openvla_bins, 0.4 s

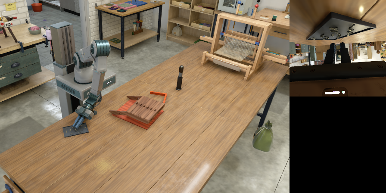R -429 182 1614, -47 81 -35, 86 31 -41, 12. Base. Camera 1863, 4 -83 -55

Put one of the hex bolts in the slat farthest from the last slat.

127 130 128 128 129 129 27 128 128 128
